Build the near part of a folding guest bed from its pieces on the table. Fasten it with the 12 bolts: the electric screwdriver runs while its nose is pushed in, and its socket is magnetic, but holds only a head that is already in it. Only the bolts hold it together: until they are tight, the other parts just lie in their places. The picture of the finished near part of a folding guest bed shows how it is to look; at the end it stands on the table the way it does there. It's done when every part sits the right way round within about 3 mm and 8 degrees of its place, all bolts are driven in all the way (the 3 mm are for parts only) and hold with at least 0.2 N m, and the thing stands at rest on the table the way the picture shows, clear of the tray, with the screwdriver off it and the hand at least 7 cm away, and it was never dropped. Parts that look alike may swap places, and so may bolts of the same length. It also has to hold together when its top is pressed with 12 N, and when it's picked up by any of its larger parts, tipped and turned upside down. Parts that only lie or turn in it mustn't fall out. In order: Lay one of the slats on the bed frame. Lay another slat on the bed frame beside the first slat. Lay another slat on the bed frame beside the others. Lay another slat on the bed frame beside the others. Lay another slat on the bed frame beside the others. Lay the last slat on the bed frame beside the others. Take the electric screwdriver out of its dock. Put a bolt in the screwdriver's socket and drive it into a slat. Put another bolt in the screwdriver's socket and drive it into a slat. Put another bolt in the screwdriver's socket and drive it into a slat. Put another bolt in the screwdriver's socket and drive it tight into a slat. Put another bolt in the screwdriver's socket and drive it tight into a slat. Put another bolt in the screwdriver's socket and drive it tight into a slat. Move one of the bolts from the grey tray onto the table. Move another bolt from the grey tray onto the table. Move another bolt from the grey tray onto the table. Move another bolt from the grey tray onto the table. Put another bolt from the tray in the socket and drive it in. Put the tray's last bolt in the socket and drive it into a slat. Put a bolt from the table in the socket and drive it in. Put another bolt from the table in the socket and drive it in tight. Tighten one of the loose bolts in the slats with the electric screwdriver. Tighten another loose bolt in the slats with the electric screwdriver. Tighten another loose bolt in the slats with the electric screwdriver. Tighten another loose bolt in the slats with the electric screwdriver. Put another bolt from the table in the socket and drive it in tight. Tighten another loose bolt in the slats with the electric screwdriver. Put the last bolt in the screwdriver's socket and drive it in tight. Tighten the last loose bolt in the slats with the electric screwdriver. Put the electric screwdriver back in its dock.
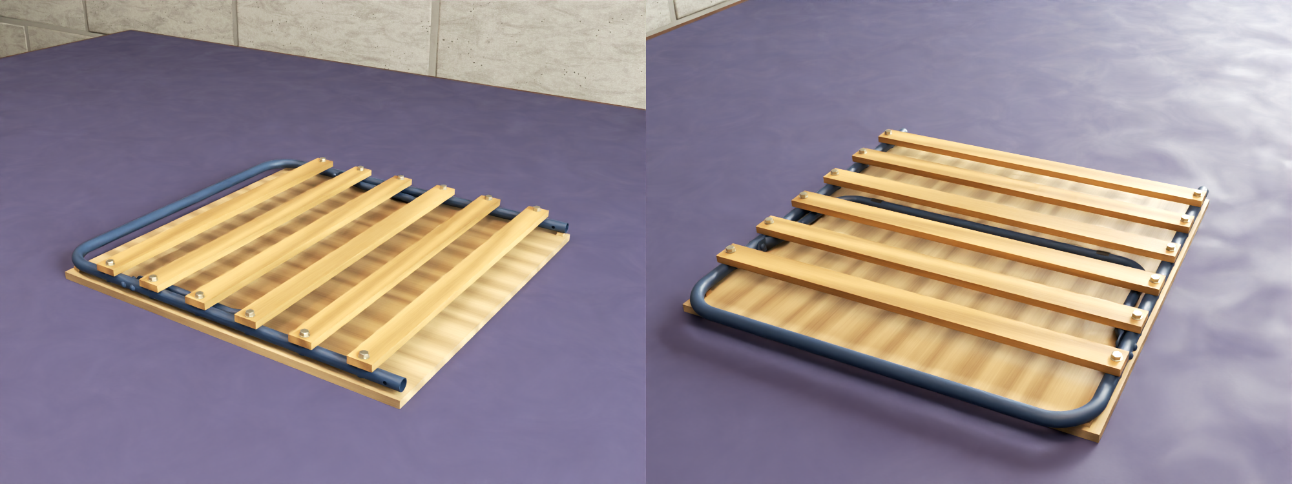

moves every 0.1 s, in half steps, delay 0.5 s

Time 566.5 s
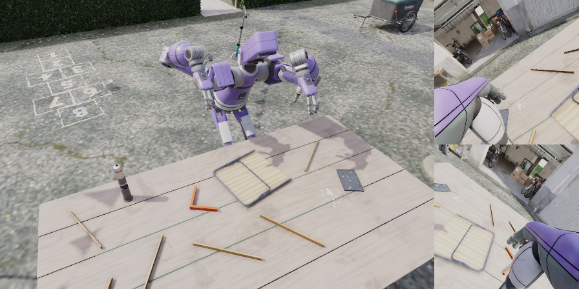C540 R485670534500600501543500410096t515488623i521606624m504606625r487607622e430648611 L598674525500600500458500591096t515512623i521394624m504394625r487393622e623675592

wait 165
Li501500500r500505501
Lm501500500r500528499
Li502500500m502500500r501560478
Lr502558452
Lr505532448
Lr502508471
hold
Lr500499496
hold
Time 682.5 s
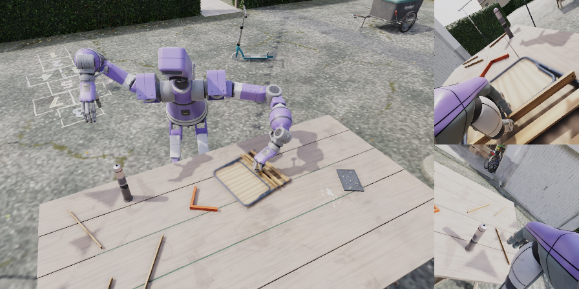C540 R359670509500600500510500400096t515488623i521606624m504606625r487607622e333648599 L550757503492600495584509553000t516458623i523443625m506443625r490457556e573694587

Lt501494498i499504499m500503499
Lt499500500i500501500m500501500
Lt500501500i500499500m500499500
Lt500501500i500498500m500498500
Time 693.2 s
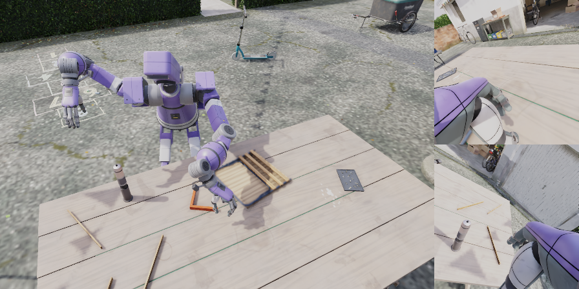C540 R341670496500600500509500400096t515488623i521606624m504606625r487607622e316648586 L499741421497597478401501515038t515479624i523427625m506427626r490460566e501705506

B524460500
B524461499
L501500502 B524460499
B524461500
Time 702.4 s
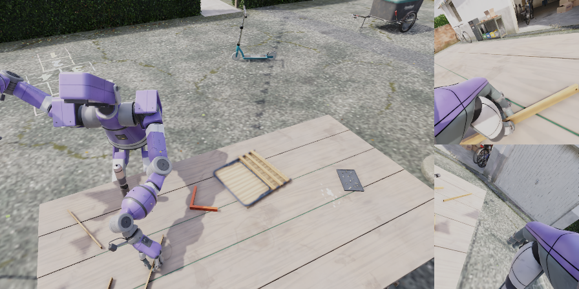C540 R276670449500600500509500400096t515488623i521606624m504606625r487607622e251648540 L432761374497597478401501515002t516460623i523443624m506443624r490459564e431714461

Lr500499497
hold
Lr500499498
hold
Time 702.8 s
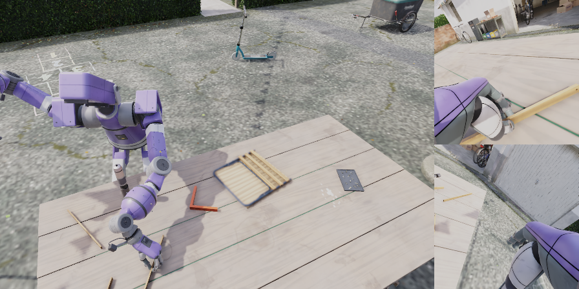C540 R276670449500600500509500400096t515488623i521606624m504606625r487607622e251648540 L432761374497597478401501515001t515460623i523444624m506444624r490459560e431714461

Lr500499499
hold
hold
hold
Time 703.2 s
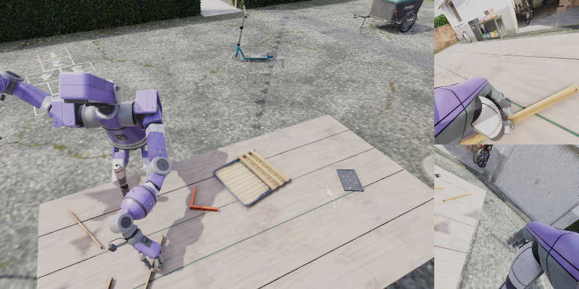C540 R276670449500600500509500400096t515488623i521606624m504606625r487607622e251648540 L432761374497597478401501515001t515459623i523443624m506444624r490457556e431714461

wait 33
L503492501500498500500
L512470503
L524450504500496500500
L541438507500492500500
L558438510500490500500m500505498
L574444516501488502500t500491497
L585452524501484502500i499506498
L590462530500482500500
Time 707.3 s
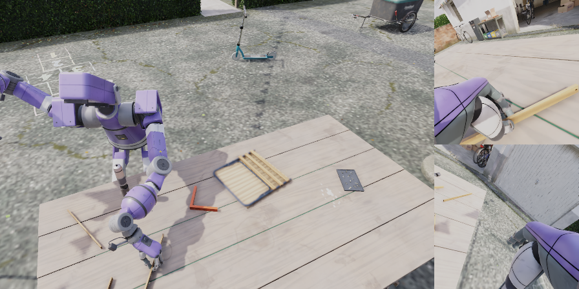C540 R276670449500600500509500400096t515488623i521606624m504606625r487607622e251648540 L434757374498597478401501514001t515459623i523443624m506444624r490457556e434712461

L590472535500482500500t501490496e555488523
L592480540500482500500t501489496
L592484545500482500500
L589488548500482500500
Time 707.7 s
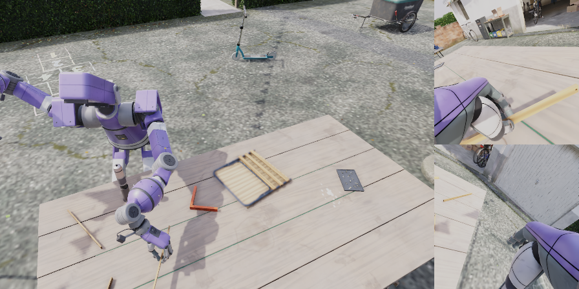C540 R276670449500600500509500400096t515488623i521606624m504606625r487607622e251648540 L447745377499597478400500506001t515460623i523444624m506444624r490457556e443707462

L585490553500482500500
L582492556500482500500
L573494556502482499500e546496540
L558496548502486499500
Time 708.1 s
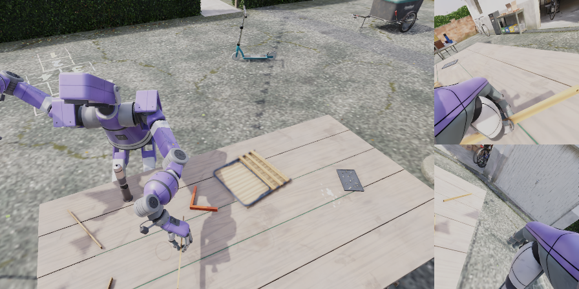C540 R276670449500600500509500400096t515488623i521606624m504606625r487607622e251648540 L467739384502597477400500492001t515460623i523444624m506444624r490457556e454706468

L539498535500490500500
L520500519
hold
L500500500502500499500
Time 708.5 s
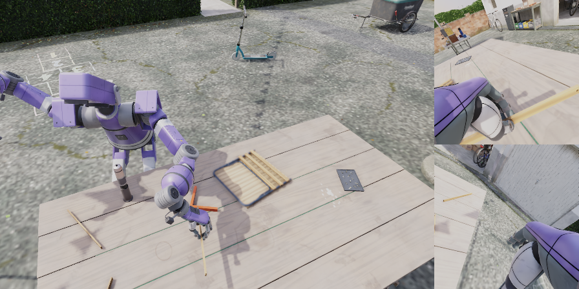C540 R276670449500600500509500400096t515488623i521606624m504606625r487607622e251648540 L485737396505597478402500479001t515460623i523444624m506444624r490457556e465706476

hold
hold
B495502507
B484506521
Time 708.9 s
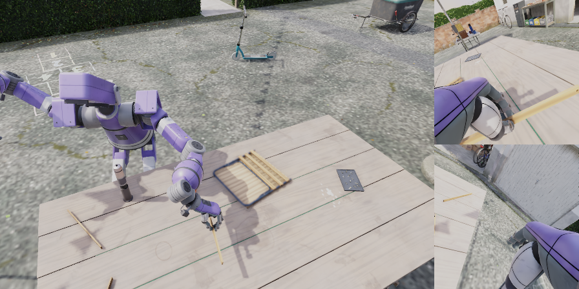C540 R276670449500600500509500400096t515488623i521606624m504606625r487607622e251648540 L492737402506597478404500473001t515460623i523444624m506444624r490457556e468706479

B470511539
L503496507498500501500 B457515554
B449518564
B447518568
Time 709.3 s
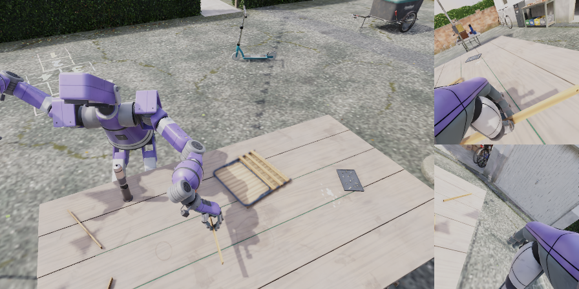C540 R276670449500600500509500400096t515488623i521606624m504606625r487607622e251648540 L492737402506597479404500473001t515460623i523444624m506444624r490457556e469706480

B448518568
B454516560
B462513549
B475509533
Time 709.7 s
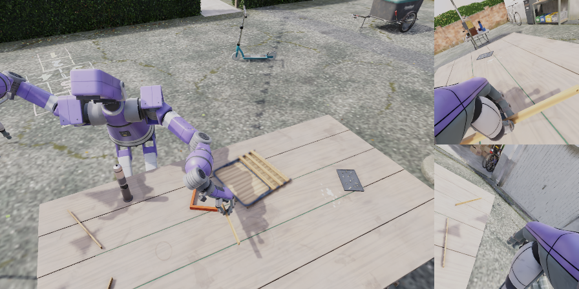C540 R292670453500600501521501402096t515488623i521606624m504606625r487607622e258648540 L513737433509597479408500462001t515460623i523444624m506444624r490457556e481706513

B489504514
hold
hold
Lt502490496
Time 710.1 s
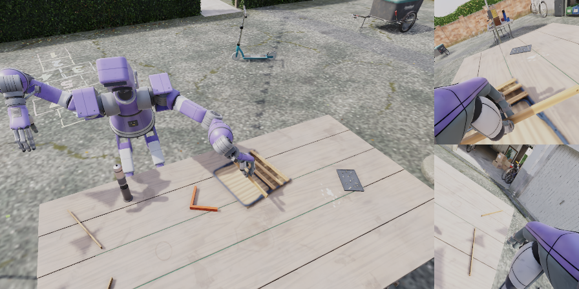C540 R316670464500600500539501408096t515488623i521606624m504606625r487607622e266648542 L537737485512597481416500445001t515460623i523444624m506444624r490457556e491706555

hold
hold
Li499506498
hold
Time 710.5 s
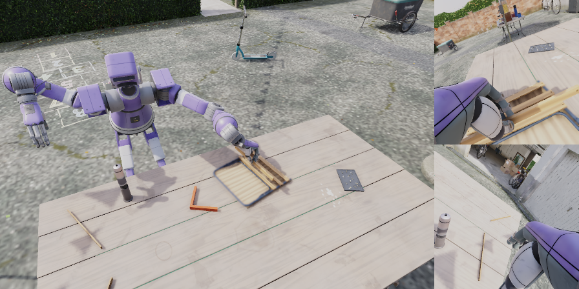C540 R321670466500600501543501410096t515488623i521606624m504606625r487607622e267648543 L540737496513597482419500442001t515460623i523444624m506444624r490457556e491706561

hold
hold
hold
hold
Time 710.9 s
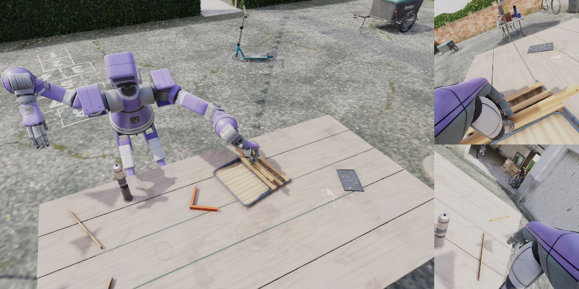C540 R321670466500600501543500410096t515488623i521606624m504606625r487607622e267648542 L540737496513597482419500442001t516460623i523444624m506444624r490457556e491706561

hold
Lt501490496
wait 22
Lt501490497
hold
hold
Lt501489496
Li499507498
hold
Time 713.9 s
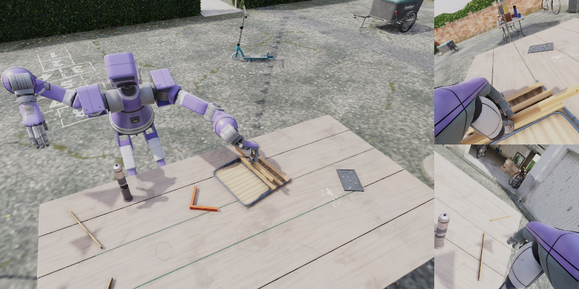C540 R321670466500600501543500410096t515488623i521606624m504606625r487607622e267648543 L540737496513597482419500442001t515460623i523444624m506444624r490457556e491706561

hold
Lm500505498
L500506500
L498520501503500496500
